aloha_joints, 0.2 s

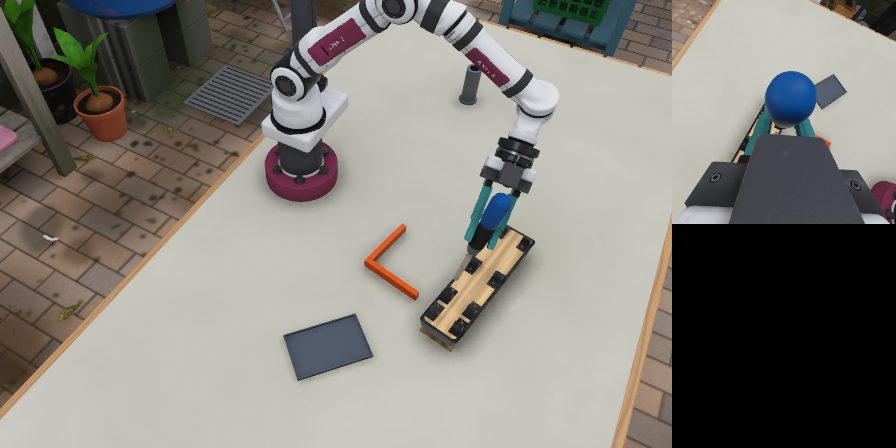R joints -3 37 85 -72 82 78, 460 -146 973, 1 -70 -71, -97 -18 16, 29. Camera 539 -804 1764, -31 55 -78, 87 49 1
[-0.054, 0.651, 1.481, -1.256, 1.430, 1.364, 0.36]

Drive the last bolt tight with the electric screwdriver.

[-0.053, 0.655, 1.484, -1.259, 1.424, 1.371, 0.00]
